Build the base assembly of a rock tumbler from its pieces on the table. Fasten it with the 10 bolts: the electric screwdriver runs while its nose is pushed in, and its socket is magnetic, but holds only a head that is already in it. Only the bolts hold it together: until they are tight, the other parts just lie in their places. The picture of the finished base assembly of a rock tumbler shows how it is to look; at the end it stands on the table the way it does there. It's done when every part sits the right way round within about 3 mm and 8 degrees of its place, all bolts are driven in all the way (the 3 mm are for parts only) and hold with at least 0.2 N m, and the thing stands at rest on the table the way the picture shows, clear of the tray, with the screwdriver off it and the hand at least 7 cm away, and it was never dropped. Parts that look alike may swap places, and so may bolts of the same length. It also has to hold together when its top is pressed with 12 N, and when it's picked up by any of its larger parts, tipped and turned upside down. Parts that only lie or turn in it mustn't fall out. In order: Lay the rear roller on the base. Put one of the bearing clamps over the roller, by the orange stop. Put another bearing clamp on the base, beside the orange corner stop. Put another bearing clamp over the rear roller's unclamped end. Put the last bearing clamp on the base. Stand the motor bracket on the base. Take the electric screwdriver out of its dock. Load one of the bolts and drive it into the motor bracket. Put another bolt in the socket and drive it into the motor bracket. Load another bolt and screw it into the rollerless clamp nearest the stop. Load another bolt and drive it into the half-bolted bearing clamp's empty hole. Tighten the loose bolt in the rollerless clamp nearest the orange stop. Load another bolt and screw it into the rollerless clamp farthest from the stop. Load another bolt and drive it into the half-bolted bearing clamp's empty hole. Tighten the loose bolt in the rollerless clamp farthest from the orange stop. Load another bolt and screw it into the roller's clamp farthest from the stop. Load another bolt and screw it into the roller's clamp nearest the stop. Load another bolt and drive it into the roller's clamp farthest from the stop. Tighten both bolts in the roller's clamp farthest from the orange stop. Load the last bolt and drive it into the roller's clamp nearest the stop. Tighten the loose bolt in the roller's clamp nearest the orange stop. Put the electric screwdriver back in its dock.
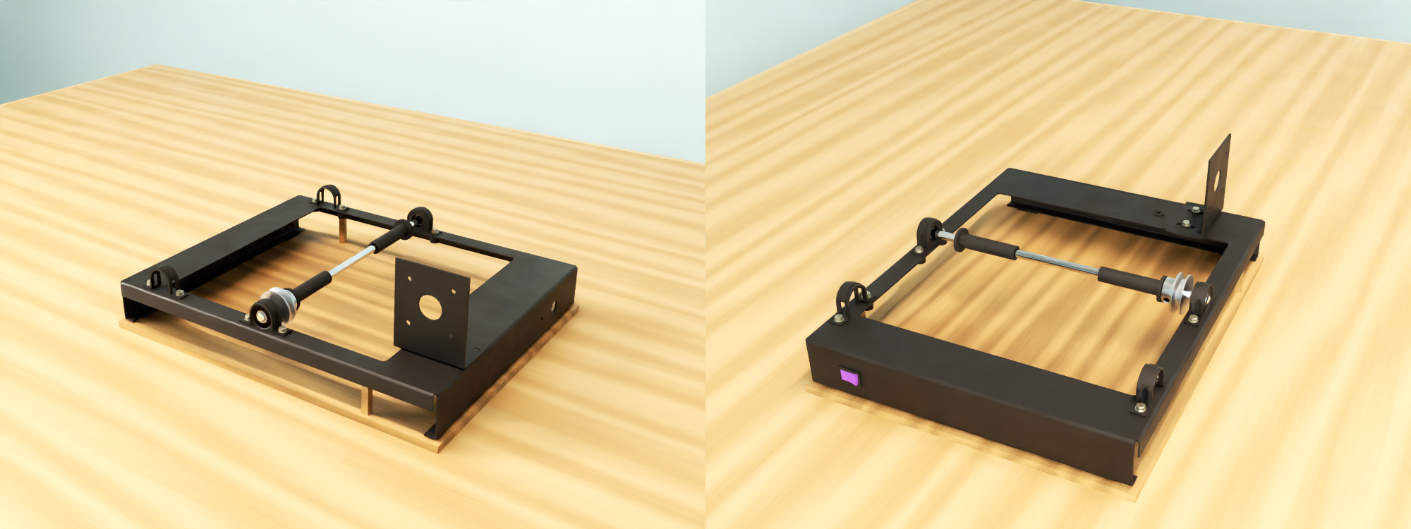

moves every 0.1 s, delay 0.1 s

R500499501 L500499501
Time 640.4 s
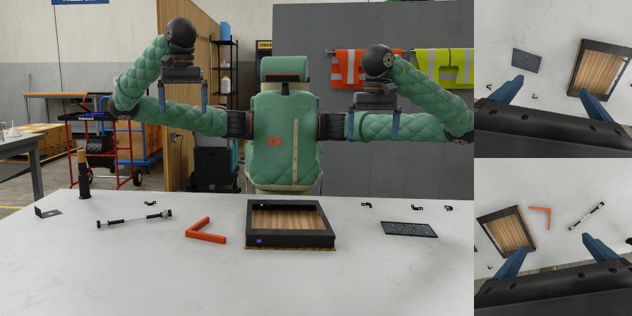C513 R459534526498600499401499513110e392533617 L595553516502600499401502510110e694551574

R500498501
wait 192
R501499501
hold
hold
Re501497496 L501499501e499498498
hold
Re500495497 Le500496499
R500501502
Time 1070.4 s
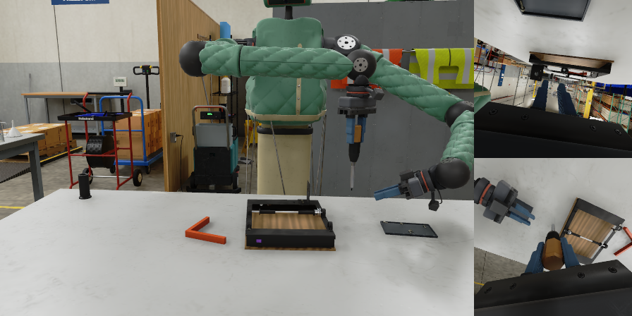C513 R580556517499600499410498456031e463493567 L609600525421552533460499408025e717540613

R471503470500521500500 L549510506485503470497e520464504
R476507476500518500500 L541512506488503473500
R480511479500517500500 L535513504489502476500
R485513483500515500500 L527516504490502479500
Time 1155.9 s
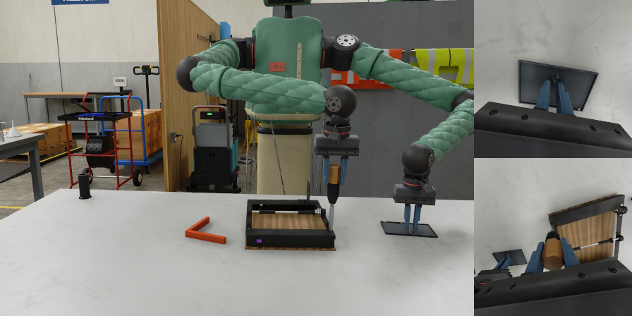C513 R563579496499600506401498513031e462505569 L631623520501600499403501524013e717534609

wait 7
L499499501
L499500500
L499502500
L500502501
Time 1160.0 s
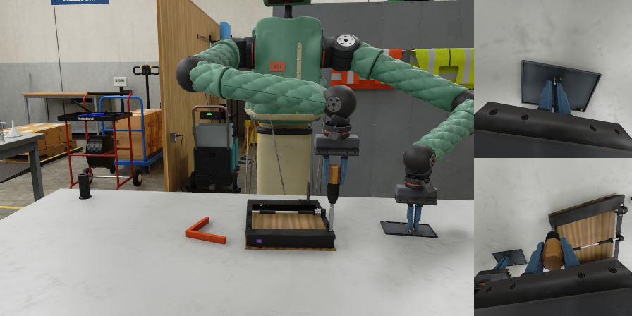C513 R563579496499600506401498513031e462505569 L634623520502600499403502524006e718533611

L510500502
L506502502
L501504502
L499503501
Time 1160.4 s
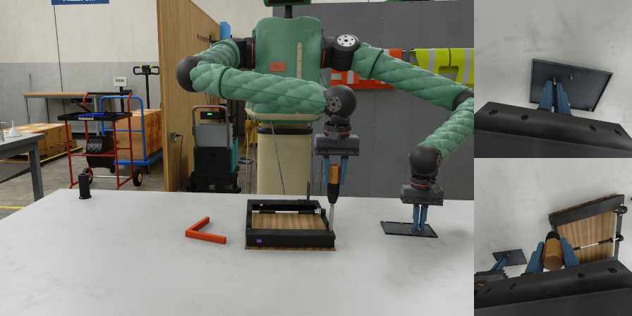C513 R563579496499600506401498513031e462505569 L637625520501600499403502524006e719533612

L499500501
hold
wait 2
L499498501500500500507
hold
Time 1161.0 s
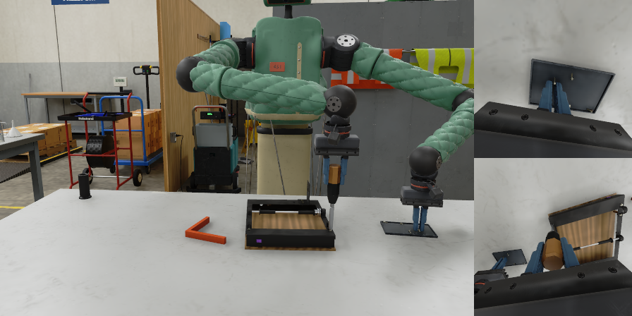C513 R563579496499600506401498513031e462505569 L637625520501600499403502524006e719533612

hold
hold
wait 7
L499494500500499500500
L499490499500496500497
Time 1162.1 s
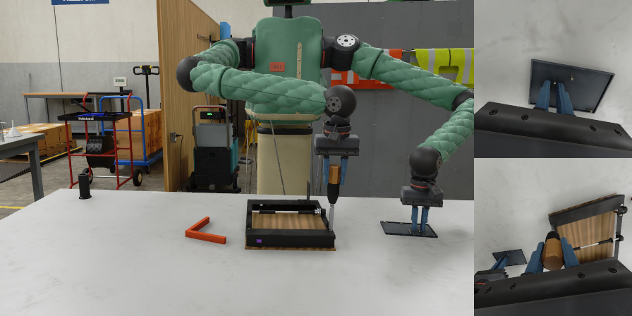C513 R563579496499600506401498513031e462505569 L637625520501600499403502524013e719533612

L499491495500491500507
L498494491500487500500
L498496491500487500500
L498496493500490500500
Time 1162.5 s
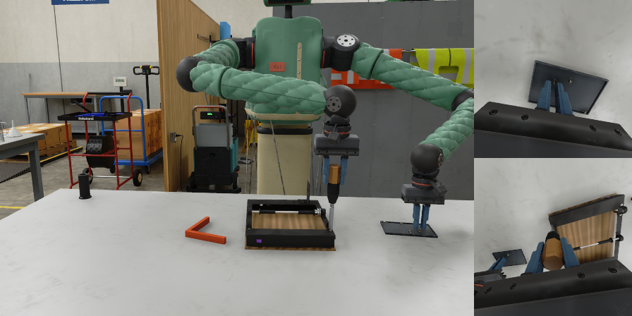C513 R563579496499600506401498513031e462505569 L637622517501600499401501510010e718534611

L499497497500495500500
hold
R499497502
L499498501
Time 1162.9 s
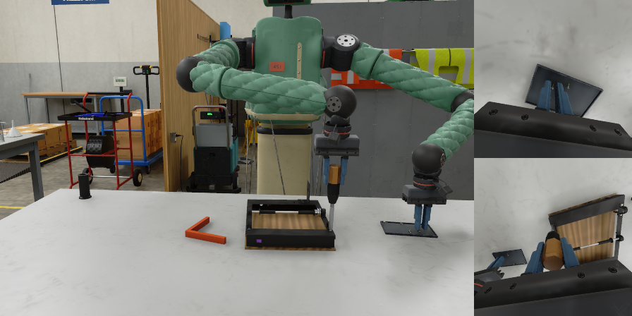C513 R563579496499600506401498513031e462505569 L637622516501600500400501503010e718534611

hold
hold
hold
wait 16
L498500500500504500500
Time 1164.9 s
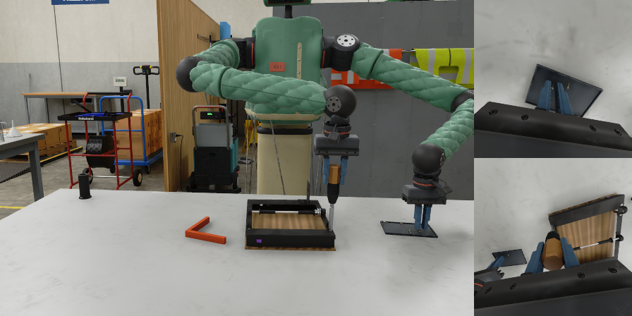C513 R563579496499600506401498513031e462505569 L637622516501600499400501503010e717534611

L497501500500509500500
L497502499500511500500
L498502499499511499500
L499502500499507499500
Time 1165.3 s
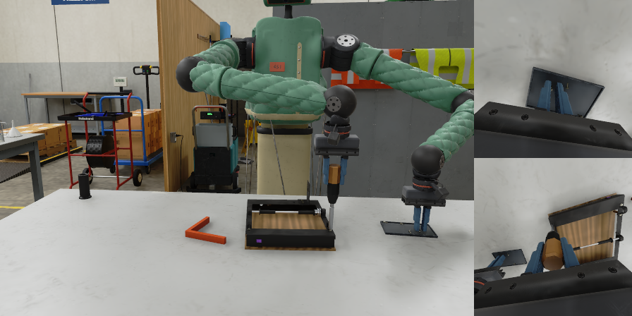C513 R563579496499600506401498513031e462505569 L636624515501600499402502518010e716535610

L499501501500503500500
L500501501
L500501501
L499501501
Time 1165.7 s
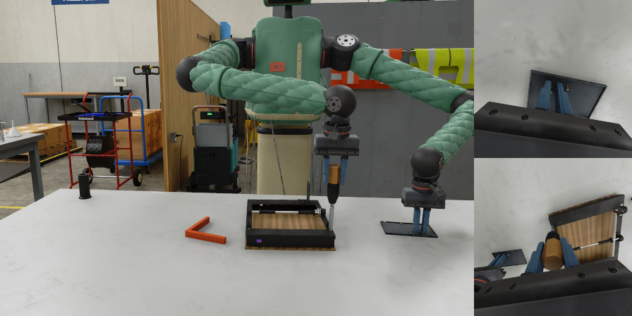C513 R563579496499600506401498513031e462505569 L636625515501600499402501520010e716535609

L499501501
hold
L499498501
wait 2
L500498501
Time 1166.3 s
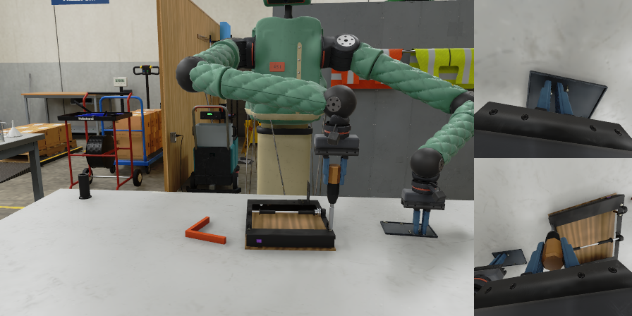C513 R563579496499600506401498513031e462505569 L636625515501600499402501520010e716535609

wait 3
L499498501500500500490
hold
hold
L500498501
hold
hold
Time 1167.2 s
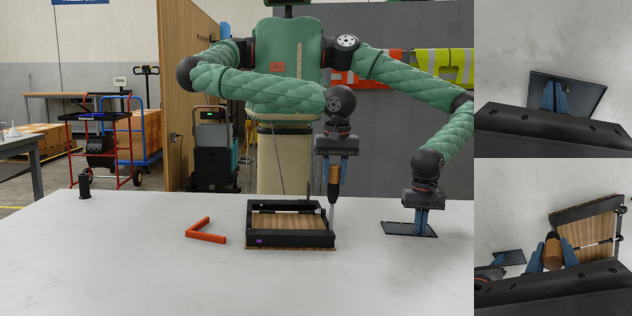C513 R563579496499600506401498513031e462505569 L636625515501600499402501520002e716535609

hold
hold
hold
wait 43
R499493502 L499493501
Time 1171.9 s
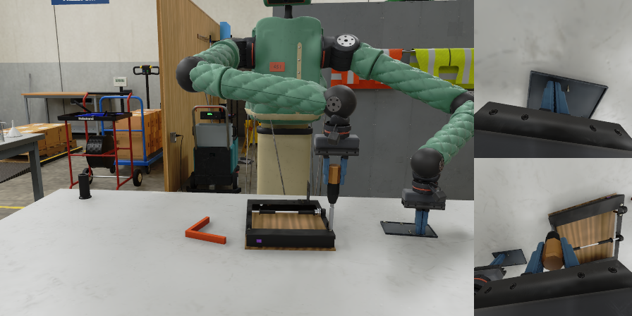C513 R563579496499600506401498513031e462505569 L636625515501600499402501520002e716535609

R499484502 L499483501500499500500
R501474504500503500500 L496475502502495504500
R505467508499509500500 L490470504505488511500
R510463515499516501500 L484469506509481517500
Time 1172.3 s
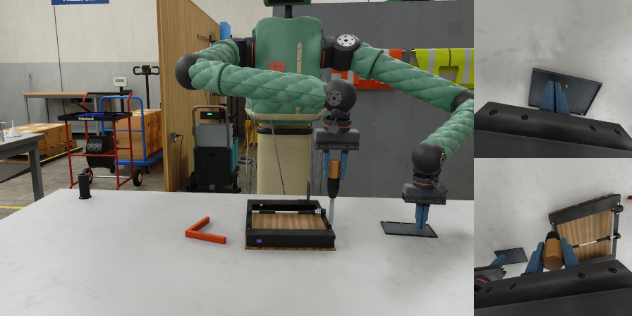C513 R563573497499600506401498517031e461501569 L635618515497600501401497515002e718533611

R515460522498522501500 L479469506512476520500
R521465529498526501500 L474471506515474521500
R526478534498527501500 L472475507518475521500
R529490539498526501500 L469480507520476520500e491513496
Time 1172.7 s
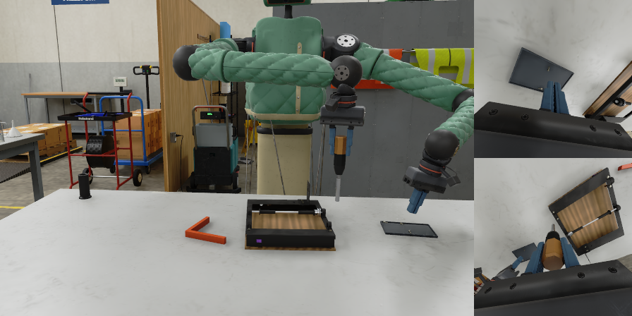C513 R571558506499600503412498548031e461495568 L626607518467593514407470478002e719535613

R529496539498524500500 L466487507522477519500
R525498535499521500500 L463490507524478518500
R520500530499517500500 L462492508526480518500
R516501524499513500500 L462493508527482517500
